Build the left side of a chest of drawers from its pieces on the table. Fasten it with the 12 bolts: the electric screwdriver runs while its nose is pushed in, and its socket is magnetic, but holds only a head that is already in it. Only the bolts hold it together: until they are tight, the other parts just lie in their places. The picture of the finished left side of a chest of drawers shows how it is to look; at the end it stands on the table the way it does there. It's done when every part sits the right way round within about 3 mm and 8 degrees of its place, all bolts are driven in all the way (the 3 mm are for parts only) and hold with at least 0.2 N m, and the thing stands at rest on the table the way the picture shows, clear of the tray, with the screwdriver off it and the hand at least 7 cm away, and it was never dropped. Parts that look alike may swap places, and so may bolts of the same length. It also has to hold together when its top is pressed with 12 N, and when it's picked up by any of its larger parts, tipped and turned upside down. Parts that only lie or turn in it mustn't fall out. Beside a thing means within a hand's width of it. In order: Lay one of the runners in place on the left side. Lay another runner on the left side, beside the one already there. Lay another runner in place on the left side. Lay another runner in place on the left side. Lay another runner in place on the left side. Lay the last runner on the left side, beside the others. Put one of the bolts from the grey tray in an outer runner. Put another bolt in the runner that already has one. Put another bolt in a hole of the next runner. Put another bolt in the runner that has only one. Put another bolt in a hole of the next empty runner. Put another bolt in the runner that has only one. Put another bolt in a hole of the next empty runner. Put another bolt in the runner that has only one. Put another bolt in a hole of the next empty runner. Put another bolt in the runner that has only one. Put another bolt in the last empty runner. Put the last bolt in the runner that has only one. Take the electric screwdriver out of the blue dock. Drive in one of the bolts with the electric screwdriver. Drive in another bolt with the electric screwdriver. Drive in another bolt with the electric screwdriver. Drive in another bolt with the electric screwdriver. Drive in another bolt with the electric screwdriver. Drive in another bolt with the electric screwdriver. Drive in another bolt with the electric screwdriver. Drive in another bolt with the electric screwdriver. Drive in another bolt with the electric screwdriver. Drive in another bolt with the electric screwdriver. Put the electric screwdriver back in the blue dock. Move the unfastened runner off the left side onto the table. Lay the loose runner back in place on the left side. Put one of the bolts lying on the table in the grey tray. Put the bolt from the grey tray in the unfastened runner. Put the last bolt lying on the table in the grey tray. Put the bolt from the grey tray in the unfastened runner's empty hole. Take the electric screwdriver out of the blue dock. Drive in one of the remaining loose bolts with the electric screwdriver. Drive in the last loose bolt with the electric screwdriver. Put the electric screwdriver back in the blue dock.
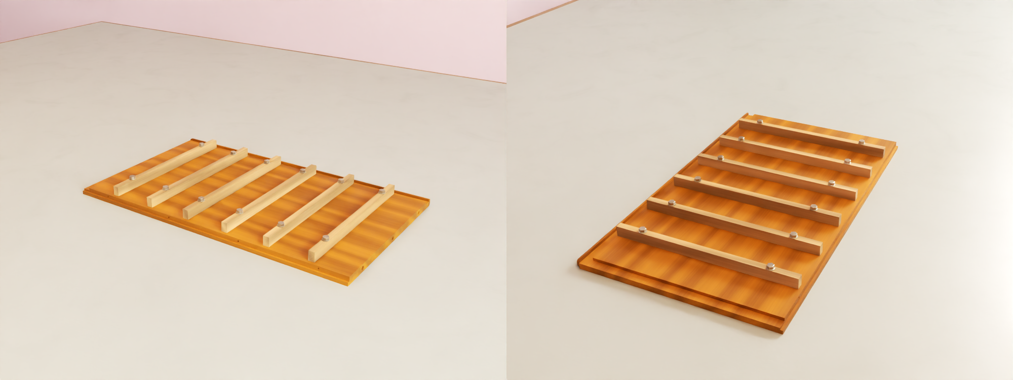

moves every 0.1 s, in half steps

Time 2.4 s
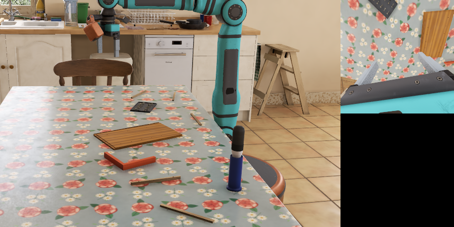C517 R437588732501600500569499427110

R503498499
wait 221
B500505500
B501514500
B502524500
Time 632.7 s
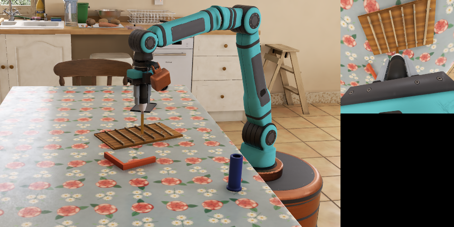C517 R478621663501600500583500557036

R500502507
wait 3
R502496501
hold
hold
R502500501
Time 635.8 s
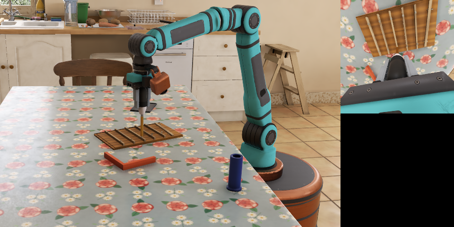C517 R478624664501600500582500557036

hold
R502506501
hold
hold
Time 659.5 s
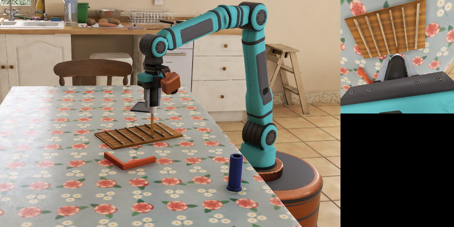C517 R487625670500600499583500556036

R492496516494500494500
R489498521489500491500
R487500525486500489500
R486502529484500487500
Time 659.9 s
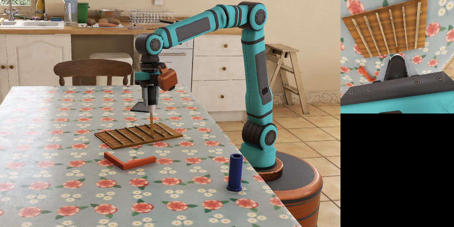C517 R486625673506599490583500556036

R486502529483500486500
R484504528483500486500
R484506528481500485500
R483506527480500487500
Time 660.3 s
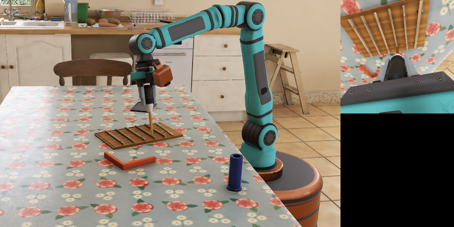C517 R483626677515596478583500556036

R485506526480500487500
R488506523482500488500
R490506520483500489500
R492504516485500490500
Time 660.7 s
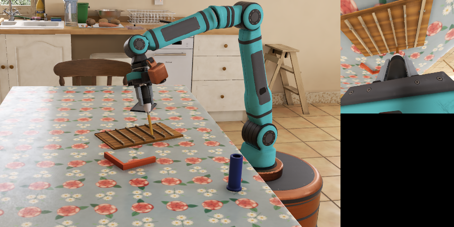C517 R482627680521592468583501556036

R495502511488500492500
R497498508492500495500
R500492504
R498486503497500498500
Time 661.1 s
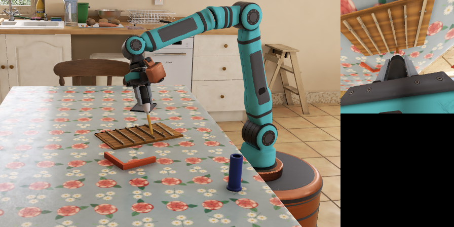C517 R481627681524590463583501556036

R502478501502500501500
R517470492515500510500
R536464481527500517500
R557466475536500526500
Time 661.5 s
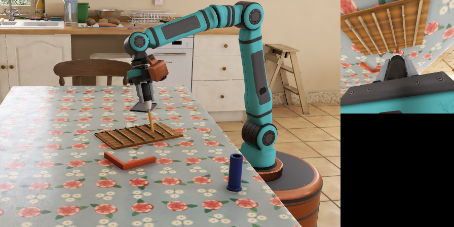C517 R482624680522592468583500556036

R568470475538500527500
R572478480536500526500
R570482481533500523500
R561486480529500521500
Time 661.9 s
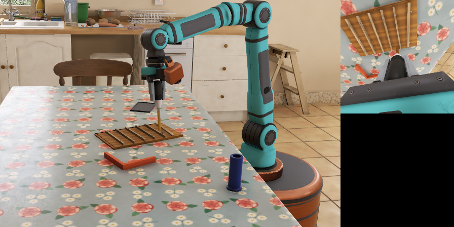C517 R494621676507599490583500556036

R548488481524500518500
R532490487517500511500
hold
hold
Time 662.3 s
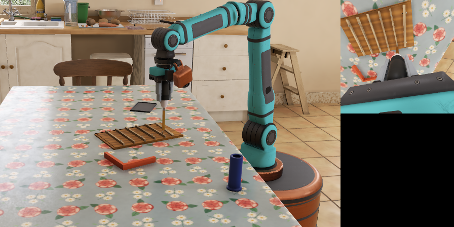C517 R499620674501600500583499556036

hold
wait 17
R500498504
R496502509
R494504513
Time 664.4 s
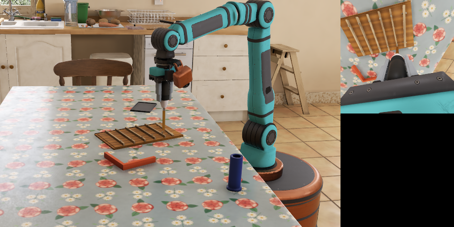C517 R498620674501600500583499556036

R493506515
R494504513
R496502509
R498500506
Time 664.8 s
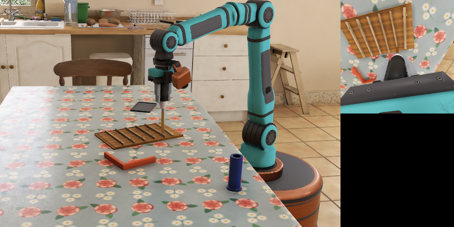C517 R497621676501600500583499556036

hold
hold
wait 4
R501504503
R501512503
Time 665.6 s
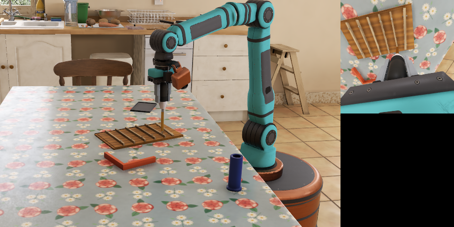C517 R497622676501600500583499556036

R501514503
hold
R502506501502500501500
hold
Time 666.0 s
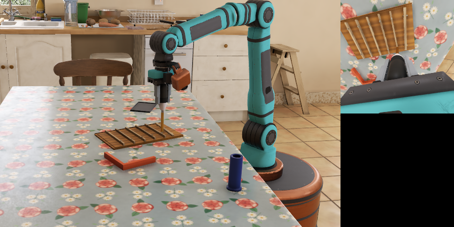C517 R497623677501600499583500556036

hold
hold
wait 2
R502504501
R502506501
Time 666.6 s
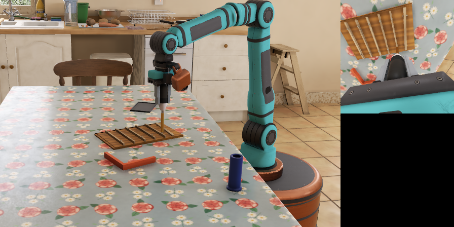C517 R497623676501600500583499556036

R502508501
hold
hold
hold
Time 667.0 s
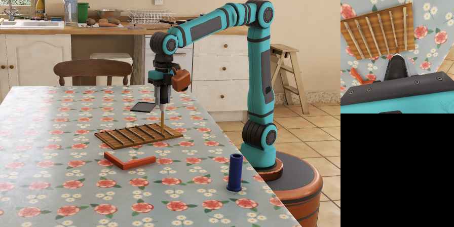C517 R497624676501600500583499556036

hold
hold
hold
R501506503
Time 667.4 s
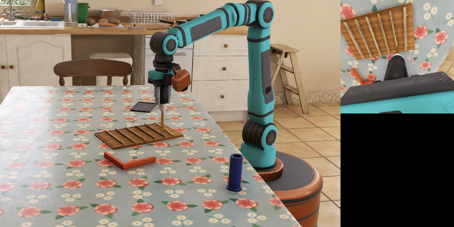C517 R497624676501600500583499556036

hold
hold
hold
hold
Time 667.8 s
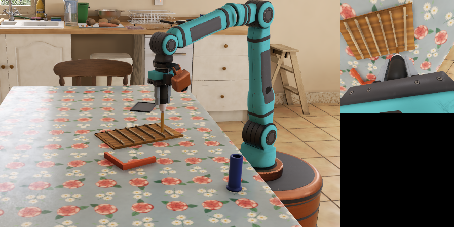C517 R497624676501600500583499556036

hold
hold
hold
R501506503
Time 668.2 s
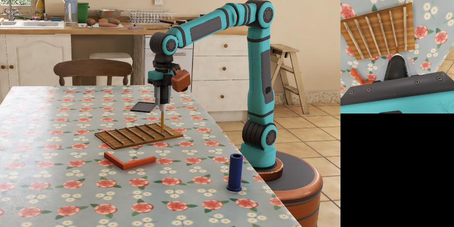C517 R497624676501600500583499556036

hold
hold
hold
R502506501
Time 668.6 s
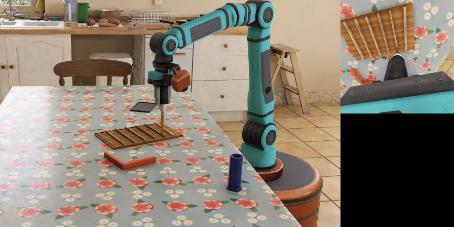C517 R497624676501600500583499556036

hold
hold
R502506501
hold
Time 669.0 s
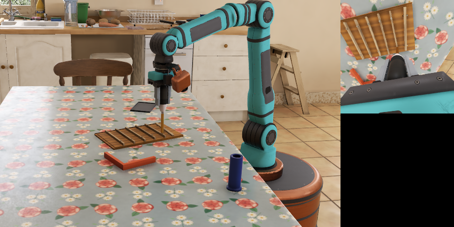C517 R497625676501600500583499556036

hold
R501506503
hold
R501506503
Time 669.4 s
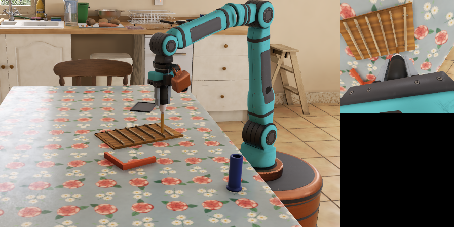C517 R497625676501600500583499556036

hold
R502506501
hold
hold
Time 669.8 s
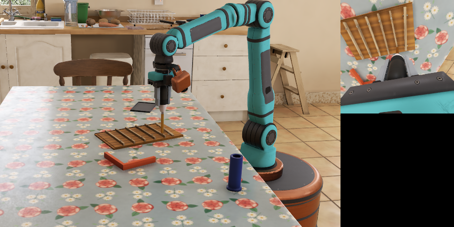C517 R497625676501600500583499556036

hold
R501506503
hold
hold
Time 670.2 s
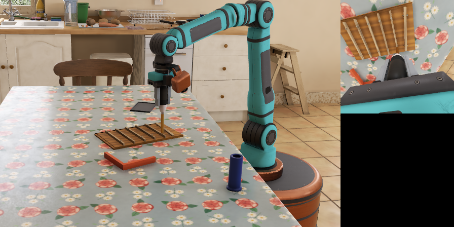C517 R497625676501600500583499556036

R502506501
hold
hold
hold
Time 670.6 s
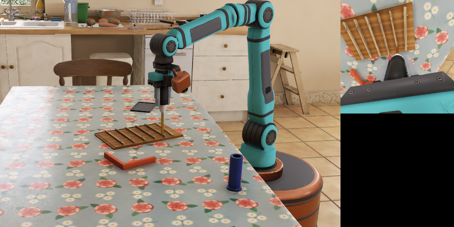C517 R497625676501600500583499556036

hold
hold
hold
R501506503
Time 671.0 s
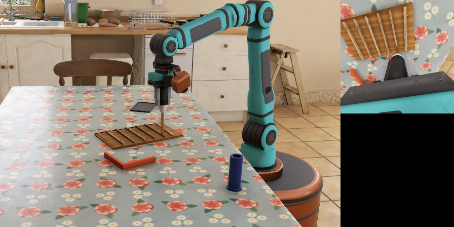C517 R497625676501600500583499556036

hold
hold
R501506503
hold
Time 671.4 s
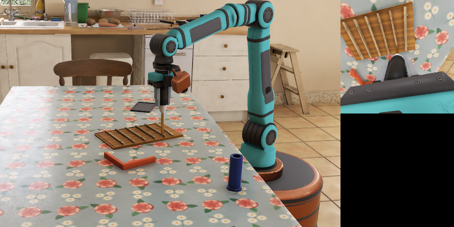C517 R497625676501600500583499556036

hold
R502506501
hold
hold
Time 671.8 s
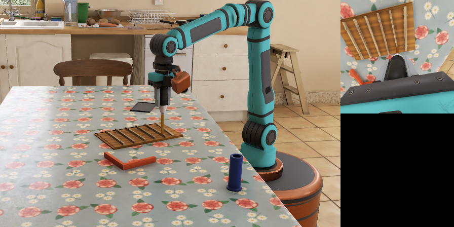C517 R497625676501600500582499557036

hold
hold
hold
hold
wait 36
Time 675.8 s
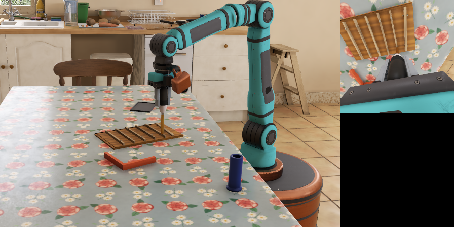C517 R497626676501600500583499556036

R501502503
R500496504
R497494508498500499500
R494494513495500497500
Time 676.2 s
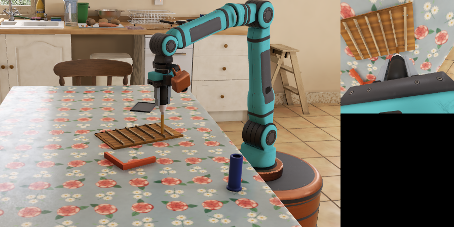C517 R497625677502600499583499556036

R490498520490500494500
R487498525487500491500
R484500528483500489500
R484502528483500489500
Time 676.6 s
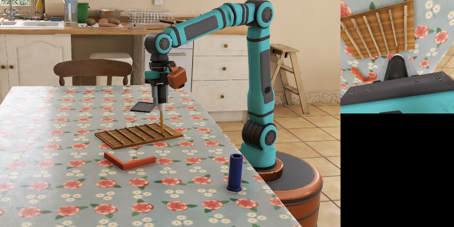C517 R495625680508599489582500557036

R483504530482500488500
R483504527482500488500
R482506529480502487500
R483506527480502487500
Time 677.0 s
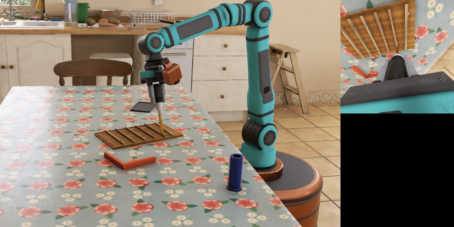C517 R493626684516596477583500556036

R485508526480502487500
R488508523480500490500
R491506518482500491500
R492502512485500493500
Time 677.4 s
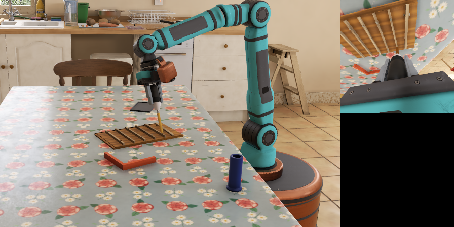C517 R491627687523591466583501556036

R496500507490500494500
R498496503
R500490504
R500482504
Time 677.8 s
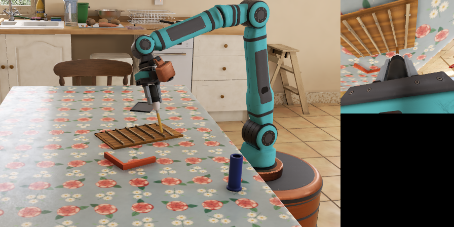C517 R490627688525590463583500556036

R503468502
R508452495
R520446473502500501500
R537446443505500503500
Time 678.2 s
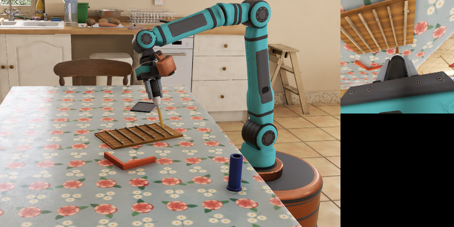C517 R491621686524590463583501556036

R555454411508500505500
R568460391510500506500
R572464380509500508500
R575466377509500508500
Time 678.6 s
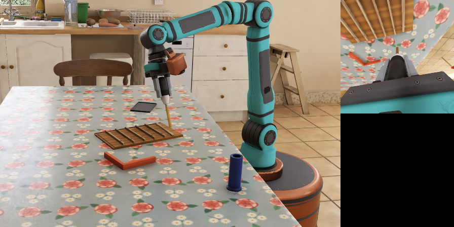C517 R500615669521593469583500556036

R574464374509500508500
R576464375510500506500
R574462374510500506500
R576464375510500506500
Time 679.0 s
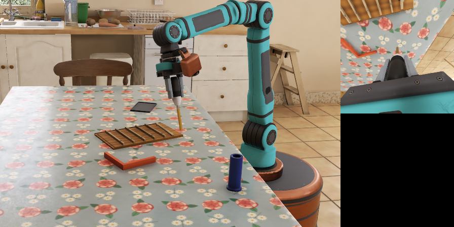C517 R510611652518595474583500556036

R574464374509500508500
R574464374511500509500
R571464375511500509500
R570466376510500506500
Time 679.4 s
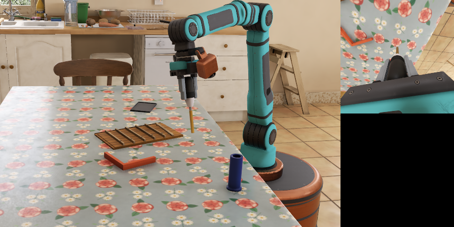C517 R522605629512597481583500556036

R569468378510500506500
R569468378510500506500
R572466377510500506500
R570464376512500508500
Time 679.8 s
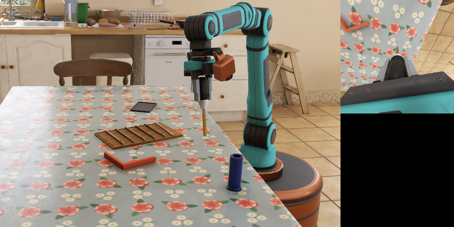C517 R533601609509599488583500556036

R572464377512498508500
R574466378512498508500
R574468381509500508500
R572468380509500508500
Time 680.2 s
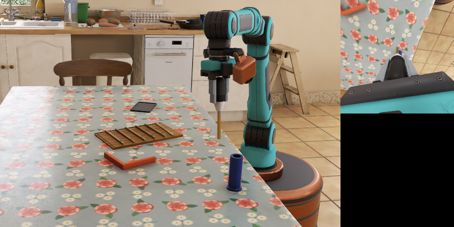C517 R544596589504600494583500556036

R569476382509500508500
R565490385510500506500
R554524409508500505500
R540560442
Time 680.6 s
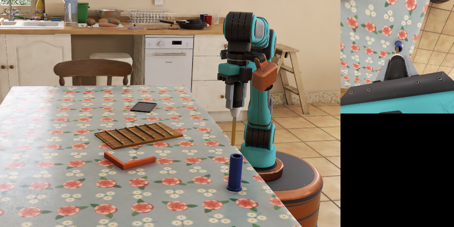C517 R553596571501600500583500556036

R523590475
R512602493
R506600499
R503590499
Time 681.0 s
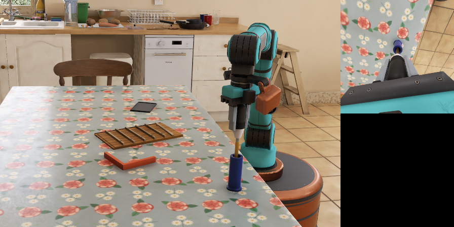C517 R555612569500600500583500556036

R504576500
R503566502
R502558504
R501552506
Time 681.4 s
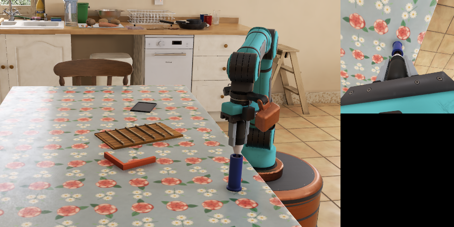C517 R556624569500600500583500556036

R500536504
R500518504
R501504503
hold
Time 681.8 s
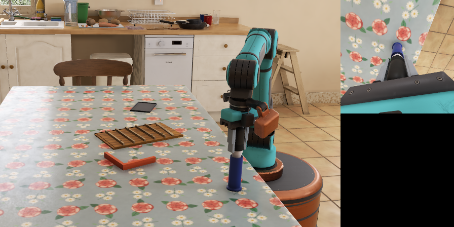C517 R556628569500600500583500556036

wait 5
R500498500500500500520
hold
hold
hold
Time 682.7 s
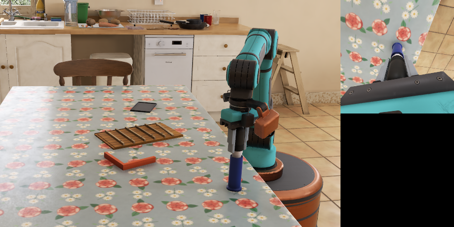C517 R556628569500600501583499556036

hold
hold
hold
R500496504
R500488504
